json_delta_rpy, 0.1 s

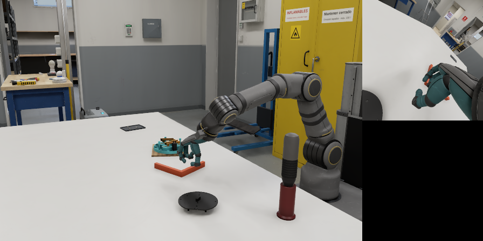R 548 -57 79, 9 2 -100, 32 -95 1, 13, tips 14 22 90, 14 59 91, 5 36 62. Base. Camera 946 805 448, -39 -89 -23, -92 40 -1

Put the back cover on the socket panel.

{"arm": {"position": {"x": 4.9, "y": 20.2, "z": 0.1}, "rotation": {"roll": -0.5, "pitch": 0.8, "yaw": 3.1}, "grip": 0.10, "index": {"index_x": -0.9, "index_y": -1.8, "index_z": 0.0}}}
